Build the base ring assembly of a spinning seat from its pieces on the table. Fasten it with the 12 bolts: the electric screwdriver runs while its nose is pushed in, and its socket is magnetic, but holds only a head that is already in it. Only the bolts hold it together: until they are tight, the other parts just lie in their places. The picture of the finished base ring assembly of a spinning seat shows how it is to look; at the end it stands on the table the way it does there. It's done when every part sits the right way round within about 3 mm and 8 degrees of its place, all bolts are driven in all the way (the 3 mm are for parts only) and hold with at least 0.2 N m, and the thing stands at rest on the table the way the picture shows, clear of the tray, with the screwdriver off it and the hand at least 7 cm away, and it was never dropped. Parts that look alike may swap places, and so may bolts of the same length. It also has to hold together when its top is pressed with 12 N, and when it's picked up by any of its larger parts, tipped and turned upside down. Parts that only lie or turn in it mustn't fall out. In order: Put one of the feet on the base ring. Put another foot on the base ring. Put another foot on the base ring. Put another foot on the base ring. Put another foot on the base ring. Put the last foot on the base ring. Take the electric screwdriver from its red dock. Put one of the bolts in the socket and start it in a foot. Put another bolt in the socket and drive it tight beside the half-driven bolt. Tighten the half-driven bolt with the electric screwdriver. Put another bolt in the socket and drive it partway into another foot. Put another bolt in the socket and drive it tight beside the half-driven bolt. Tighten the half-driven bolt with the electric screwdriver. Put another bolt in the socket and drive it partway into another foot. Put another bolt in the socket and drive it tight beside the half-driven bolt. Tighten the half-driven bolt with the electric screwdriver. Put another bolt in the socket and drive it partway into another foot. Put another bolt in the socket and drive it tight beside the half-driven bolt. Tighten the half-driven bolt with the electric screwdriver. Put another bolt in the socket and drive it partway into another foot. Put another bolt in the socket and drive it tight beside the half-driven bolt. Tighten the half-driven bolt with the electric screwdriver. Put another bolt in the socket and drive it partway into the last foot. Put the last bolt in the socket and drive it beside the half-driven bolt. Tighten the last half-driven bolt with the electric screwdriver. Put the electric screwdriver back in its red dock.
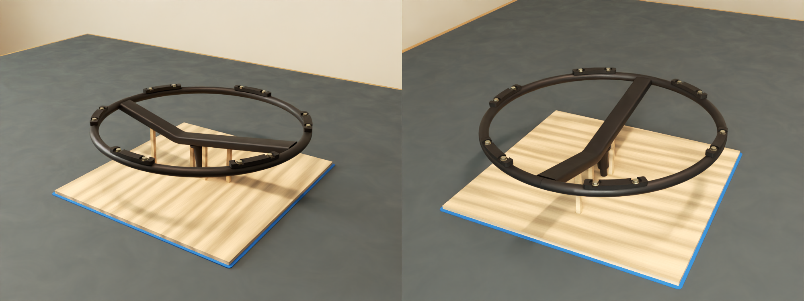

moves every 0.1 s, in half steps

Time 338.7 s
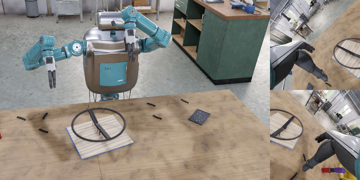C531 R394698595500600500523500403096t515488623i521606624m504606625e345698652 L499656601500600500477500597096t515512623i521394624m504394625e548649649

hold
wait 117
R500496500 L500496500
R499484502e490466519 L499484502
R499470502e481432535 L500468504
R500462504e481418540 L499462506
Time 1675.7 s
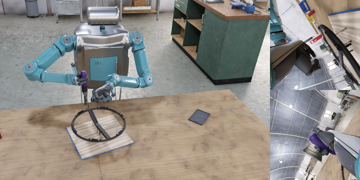C531 R449686588589459479475495403000t567595578i521531576m505528563e348711643 L464729589526518405595514529003t517466607i518440608m506457573e531741682

R461538504500516504500 L486504467519496533500m500500502
R479532505499508502500 L485504469518496535500
R492524502 L485504474518496535500
R497514501 L485504474519496536500
R500506500 L484502475519496536500
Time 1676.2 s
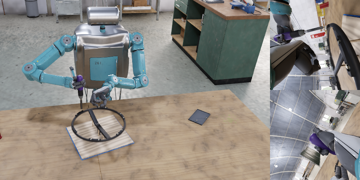C531 R445693589588459475470494405000t567595578i521531576m505528563e345713648 L460732581520542411585538537004t517466607i518439608m506456574e522741679

R500502500501500503500 L483502477519496533500
L482504479519496533500
L482502479518496535500e478490486
L481502481518496535500e491482479
L481502481519496533500e497478476
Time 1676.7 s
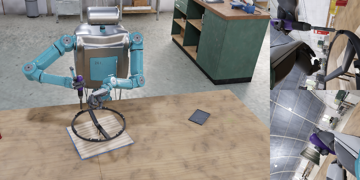C531 R445693588588460474470494405000t567595578i521531576m505528563e345713648 L454733576507560420569555548004t517466607i518439608m506456574e516739676

L480504482520496534500e500478475
L480504487519496536500e501478478
L480502487519496536500e501478478
L481500485519496533500e501476478
L478502486520496534500e498476478
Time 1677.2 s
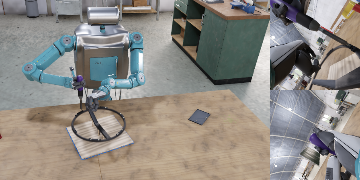C531 R445693588588460474470495405000t567595578i521531576m505528563e345713648 L448734572488573432547564561004t517466607i518439608m506456574e515733670

L476500489520496534500e497476480
L477498492518496530500e496478482
L480500491515498526500e496482486
L486500492510498519500e499486490
L493500496507498513500
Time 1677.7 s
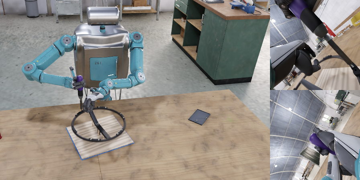C531 R445693588588460474470495405000t567595578i521531576m505528563e345713648 L442734570472576442530564570004t517466607i518439608m506456574e514728665

L496500498
hold
hold
hold
hold
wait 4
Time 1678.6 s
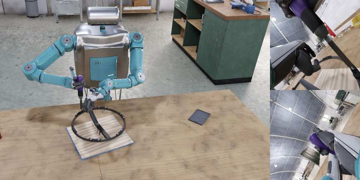C531 R445693588588460475470494405000t567595578i521531576m505528563e345713648 L442734570471577443529564571004t517466607i518439608m506456574e514728665

hold
hold
hold
hold
hold
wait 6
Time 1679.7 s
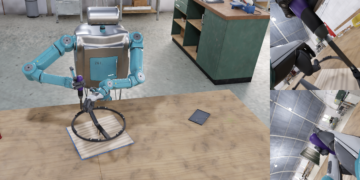C531 R445693588588460475470495405000t567595578i521531576m505528563e345713648 L442734570471577443529564571004t517466607i518439608m506456574e514728665

hold
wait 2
R503502499
R503508499
R503508499
R500504500
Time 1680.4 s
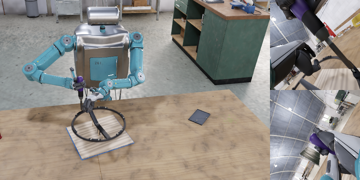C531 R445694588588460475470495405000t567595578i521531576m505528563e345714648 L442734570471577443529564571004t517466607i518439608m506456574e514728665

R500502500
R498504499
hold
R500502500
hold
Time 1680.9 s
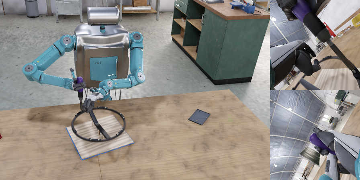C531 R445695588588460475470494405000t567595578i521531576m505528563e345714648 L442734570471577443529564571004t517466607i518439608m506456574e514728665

R500502500
R500502500
R499502502
R499502502
R500504500
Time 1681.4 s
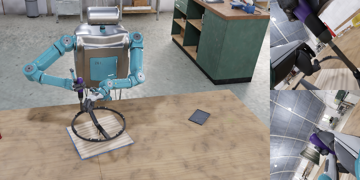C531 R445696588588460475470495405000t567595578i521531576m505528563e345715648 L442734570471577443529564571004t517466607i518439608m506456574e514728665

hold
R500502500
hold
R500500500
hold
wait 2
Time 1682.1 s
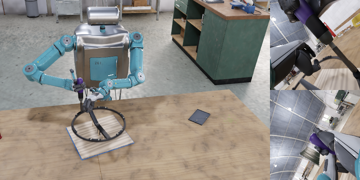C531 R445697588588460475470494405000t567595578i521531576m505528563e346715648 L442734570471577443529564571004t517466607i518439608m506456574e514728665

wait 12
R500498500
hold
hold
hold
hold
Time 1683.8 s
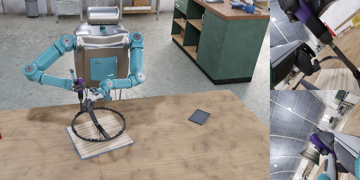C531 R445697588588460475470495405000t567595578i521531576m505528563e345715648 L442734570471577443529564571004t517466607i518439608m506456574e514728665

hold
hold
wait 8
R500496500
R498494499
hold
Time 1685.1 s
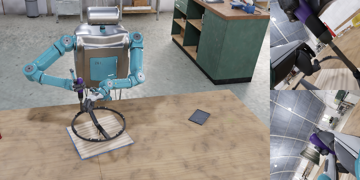C531 R445696588588460474470495405000t567595578i521531576m505528563e345715648 L442734570471577443529564571004t517466607i518439608m506456574e514728665

R503498499
R503500499
R502502501
R500502500
R500502500
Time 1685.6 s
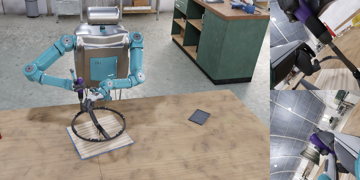C531 R445697588588460475470495405000t567595578i521531576m505528563e346715648 L442734570471577443529564571004t517466607i518439608m506456574e514728665

hold
hold
hold
hold
hold
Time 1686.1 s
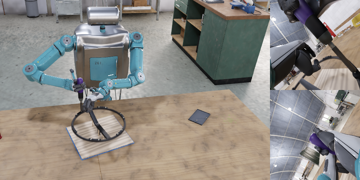C531 R445697588588460475470494405000t567595578i521531576m505528563e346715648 L442734570471577443529564571004t517466607i518439608m506456574e514728665

hold
hold
hold
hold
hold
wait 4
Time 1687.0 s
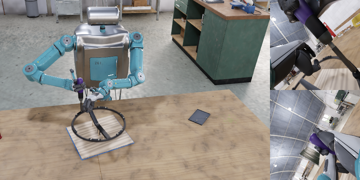C531 R445697588588460475470494405000t567595578i521531576m505528563e346715648 L442734570471577443529564571004t517466607i518439608m506456574e514728665

hold
hold
hold
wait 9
R501500503
R498498504
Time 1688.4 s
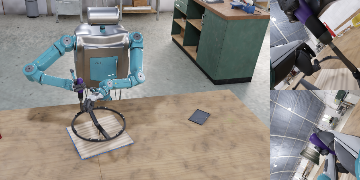C531 R445697588588460474470494405000t567595578i521531576m505528563e346715648 L442734570471577443529564571004t517466607i518439608m506456574e514728665

hold
R496498503
R499500502
R501500498
R504500497
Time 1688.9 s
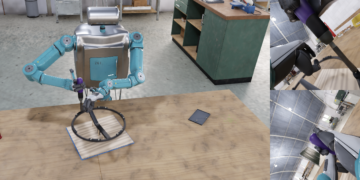C531 R445697588588460475470494405000t567595578i521531576m505528563e345715648 L442734570471577443529564571004t517466607i518439608m506456574e514728665

hold
hold
hold
R501498498
hold
hold
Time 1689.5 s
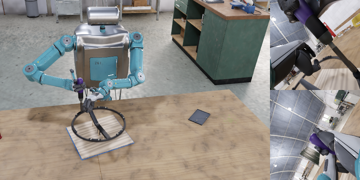C531 R445697588588460474470495405000t567595578i521531576m505528563e346715648 L442734570471577443529564571004t517466607i518439608m506456574e514728665

hold
hold
hold
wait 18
R499500502500500500500
hold
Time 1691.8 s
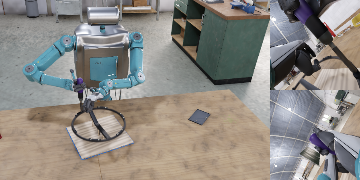C531 R445697588588460475470495405000t567595578i521531576m505528563e346715648 L442734570471577443529564571004t517466607i518439608m506456574e514728665

R499502502500500500500
R500504500501500498500
R500508500
R500510500
hold
R501508498501500498500
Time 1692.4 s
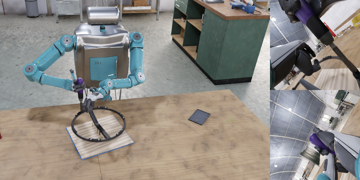C531 R445697588588460475470494405000t567595578i521531576m505528563e346716648 L442734570471577443529564571004t517466607i518439608m506456574e514728665

R501508498
hold
R500510500
hold
hold
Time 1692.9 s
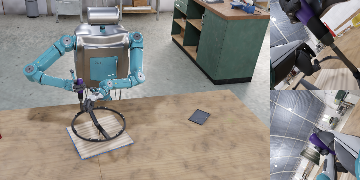C531 R445698588588460475470494405000t567595578i521531576m505528563e346716648 L442734570471577443529564571004t517466607i518439608m506456574e514728665

hold
R500510500
hold
hold
hold
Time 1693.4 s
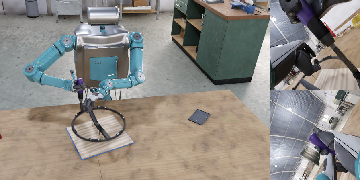C531 R445698588588460475470494405000t567595578i521531576m505528563e346716648 L442734570471577443529564571004t517466607i518439608m506456574e514728665

hold
R501510498
hold
hold
hold
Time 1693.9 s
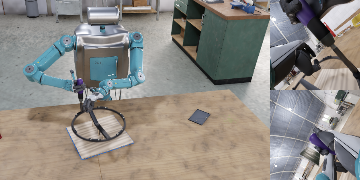C531 R445698588588460475470494405000t567595578i521531576m505528563e346716648 L442734570471577443529564571004t517466607i518439608m506456574e514728665

R500510500
hold
hold
hold
hold
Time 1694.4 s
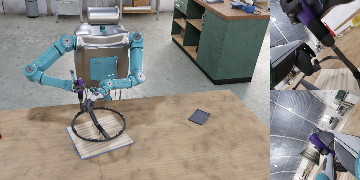C531 R445698588588460475470494405000t567595578i521531576m505528563e346716648 L442734570471577443529564571004t517466607i518439608m506456574e514728665

R500510500
hold
R501512498
hold
hold
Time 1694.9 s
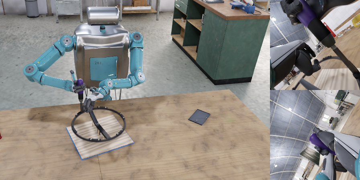C531 R445699588588460475470494405000t567595578i521531576m505528563e346716649 L442734570471577443529564571004t517466607i518439608m506456574e514728665

hold
hold
hold
hold
hold
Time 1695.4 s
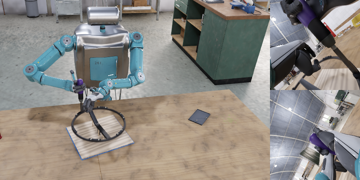C531 R445699588588460475470494405000t567595578i521531576m505528563e346716649 L442734570471577443529564571004t517466607i518439608m506456574e514728665

hold
hold
hold
hold
hold
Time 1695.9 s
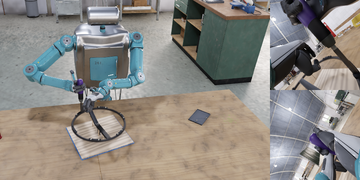C531 R445699588588460474470494405000t567595578i521531576m505528563e346716649 L442734570471577443529564571004t517466607i518439608m506456574e514728665

hold
hold
hold
hold
R500510500
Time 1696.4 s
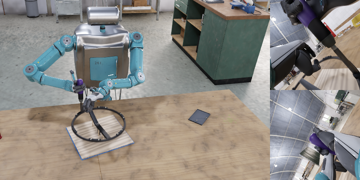C531 R445699588588460475470494405000t567595578i521530575m505527563e346716649 L442734570471577443529564571004t517466607i518439608m506456574e514728665

hold
hold
hold
R501506498
R500500500
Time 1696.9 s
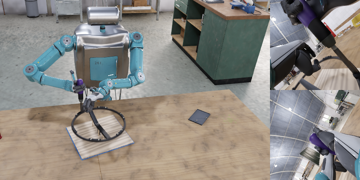C531 R445699588588460475470494405000t567595578i521530575m505528563e346716649 L442734570471577443529564571004t517466607i518439608m506456574e514728665

R500492500
R498484499
R495478493
R490474485
R481486472
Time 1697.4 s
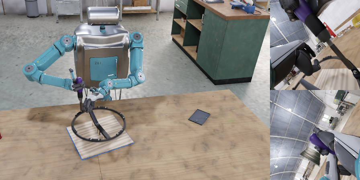C531 R444695587587459474470495405000t567595578i521530575m505528563e345715648 L442734570471577443529564571004t517466607i518439608m506456574e514728665

R473496462
R475500466501502503500
R483500477
R492498489
R497498496
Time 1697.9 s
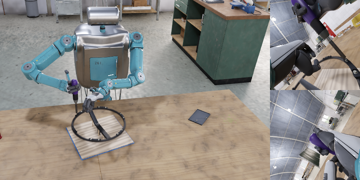C531 R439694579587459474469495405000t567595578i521530575m505528563e344713648 L442734570471577443529564571004t517466607i518439608m506456574e514728665

hold
hold
R500500500
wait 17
R500502500
R501506498
R501510498
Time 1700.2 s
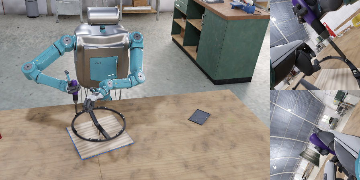C531 R439695579587459474469495405000t567595578i521530575m505528563e344713648 L442734570471577443529564571004t517466607i518439608m506456574e514728665

R501510498
R500508500
R500504500
R499504502500500500500
R497506501
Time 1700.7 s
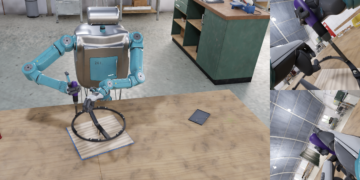C531 R439697579587459474469495405000t567595578i521530575m505528563e344714649 L442734570471577443529564571004t517466607i518439608m506456574e514728665

R500510500
R500512500
R500512500501498498500
R500512500
hold
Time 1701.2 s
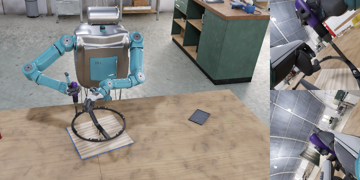C531 R439698579587459474470495405000t567595578i521531575m505528563e344714649 L442734570471577443529564571004t517466607i518439608m506456574e514728665

R500510500
hold
hold
hold
hold
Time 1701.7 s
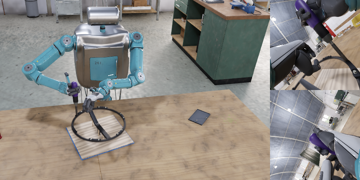C531 R439698579588459474470495405000t567595578i521531575m505528563e344714649 L442734570471577443529564571004t517466607i518439608m506456574e514728665

hold
R501510498
hold
hold
hold
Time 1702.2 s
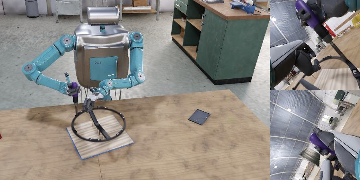C531 R439698579588459474470495405000t567595578i521531575m505528563e344715649 L442734570471577443529564571004t517466607i518439608m506456574e514728665

R500510500
hold
hold
R501510498
hold
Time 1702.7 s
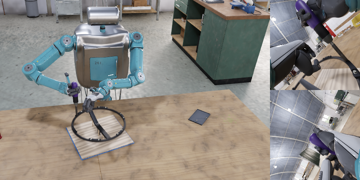C531 R439698579588459474470495405000t567595578i521531575m505528563e345715649 L442734570471577443529564571004t517466607i518439608m506456574e514728665

R500512500
hold
hold
hold
hold
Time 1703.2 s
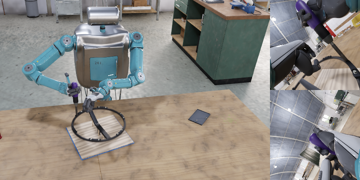C531 R439699579588459475470495405000t567595578i521530575m505527562e345715649 L442734570471577443529564571004t517466607i518439608m506456574e514728665

hold
R498510499501502498500
hold
hold
hold
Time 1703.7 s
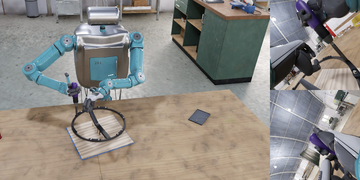C531 R439699579588459474470495405000t567595578i521531575m505528563e345715649 L442734570471577443529564571004t517466607i518439608m506456574e514728665

hold
hold
hold
hold
R501506498
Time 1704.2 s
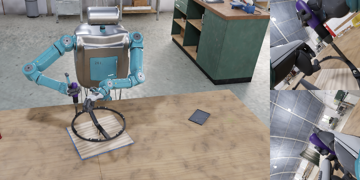C531 R439699579588459474469495405000t567595578i521531575m505528563e345715649 L442734570471577443529564571004t517466607i518439608m506456574e514728665

R501502498
R498492499
R498484499
R501480498e498490495
R500476500
